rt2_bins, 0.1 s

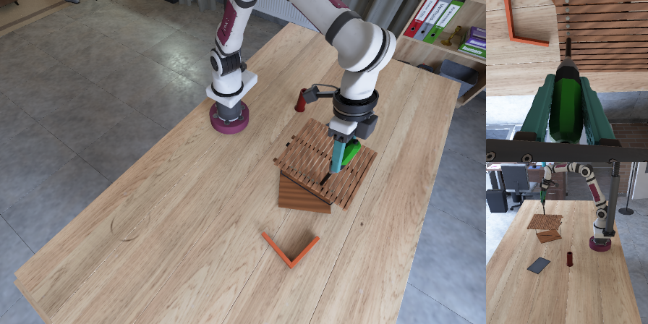R 455 -162 307, 28 -5 -96, 18 98 0, 31. Camera 410 -489 725, -28 41 -87, 82 57 0

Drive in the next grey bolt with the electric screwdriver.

0 128 128 128 128 128 128 254
